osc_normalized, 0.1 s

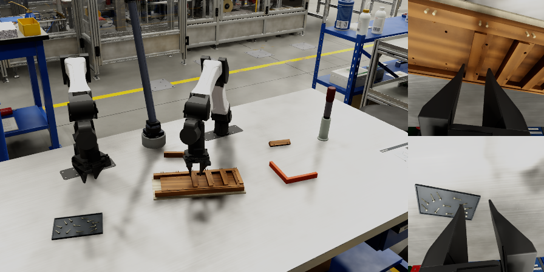R 280 -356 107, 18 3 -98, -14 99 0, 36. L 353 -5 54, 22 -9 -97, 38 93 0, 32. Camera 1417 -640 873, -75 47 -48, 52 85 2

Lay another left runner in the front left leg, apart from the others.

[0.000, 0.000, 0.000, 0.000, 0.000, 0.000, 0.05, 0.036, 0.062, 0.055, -0.002, 0.004, 0.046, 0.07]
